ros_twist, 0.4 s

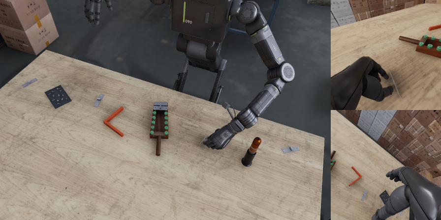R 354 -339 473, 0 0 -100, 100 0 0, 96, tips 15 -12 123, 21 106 124, 4 106 125, -13 107 122, -28 104 102. L 483 235 25, -13 -48 -87, -97 26 0, 9, tips 15 -29 125, 15 -64 126, 6 -43 74, -10 -40 66, -22 -39 59. Base. Camera 1194 317 1083, -58 -25 -77, -40 92 1

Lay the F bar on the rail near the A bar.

right_twist: {linear: {x: 0.000, y: 0.000, z: 0.000}, angular: {x: 0.00, y: 0.00, z: 0.00}}
right_gripper: {position: 0.096}
right_thumb: {thumb_x: 0.000, thumb_y: 0.000, thumb_z: 0.000}
right_index: {index_x: 0.000, index_y: 0.000, index_z: 0.000}
right_middle: {middle_x: 0.000, middle_y: 0.000, middle_z: 0.000}
right_ring: {ring_x: 0.000, ring_y: 0.000, ring_z: 0.000}
right_little: {little_x: 0.000, little_y: 0.000, little_z: 0.000}
left_twist: {linear: {x: -0.003, y: -0.015, z: -0.015}, angular: {x: 0.00, y: 0.00, z: 0.00}}
left_gripper: {position: 0.009}
left_thumb: {thumb_x: 0.000, thumb_y: 0.000, thumb_z: 0.000}
left_index: {index_x: 0.000, index_y: 0.000, index_z: 0.000}
left_middle: {middle_x: 0.000, middle_y: 0.000, middle_z: 0.000}
left_ring: {ring_x: 0.000, ring_y: 0.000, ring_z: 0.000}
left_little: {little_x: 0.000, little_y: 0.000, little_z: 0.000}
cmd_vel: {linear: {x: 0.000, y: 0.000}, angular: {z: 0.000}}
